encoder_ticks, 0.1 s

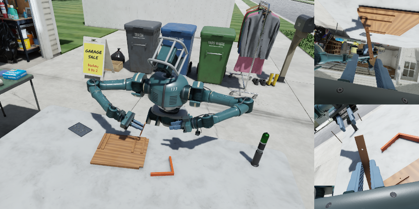R joints 96 64 -107 119 -20 34 -65, 388 -74 156, 1 95 -32, 96 -10 -27, 14. L joints 112 71 -114 122 -21 43 -77, 372 113 200, -1 -93 -37, 100 -2 4, 34. Torso joints 255. Base. Camera 1360 265 930, -83 -21 -51, -27 96 4
3141,2781,834,3407,1816,2435,1303,14,3328,2858,748,3432,1810,2541,1167,34,255,0,0,2048

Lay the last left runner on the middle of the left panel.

3301,2761,690,3399,1691,2466,1560,0,3468,2860,670,3431,1622,2652,1323,34,260,0,0,2048
